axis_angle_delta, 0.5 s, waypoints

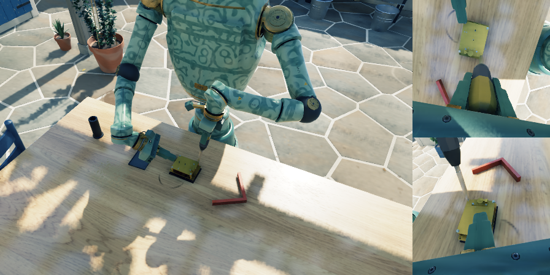R 435 13 106, -28 79 -54, 94 34 0, 0. L 369 122 205, 0 -18 -98, -100 0 0, 31. Base. Camera 1056 404 983, -64 -26 -72, -41 91 3

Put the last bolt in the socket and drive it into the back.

right position: 0.0 0.0 0.0
left position: 0.0 -1.2 0.2; rotation: 1.00 0.01 0.01 4.2; gripper: 0.0
base: 0.0 0.0 0.0
